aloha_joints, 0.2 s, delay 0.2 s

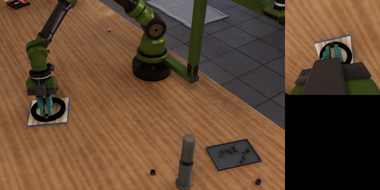R joints 19 41 26 94 -19 48 -69, 488 43 41, 12 21 -97, 87 -49 0, 15. Camera 685 932 802, -44 -64 -63, -83 56 0
[0.332, 0.719, 0.446, 1.642, -0.323, 0.830, -1.204, 0.16]

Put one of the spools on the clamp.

[0.341, 0.728, 0.451, 1.649, -0.316, 0.808, -1.206, 0.31]
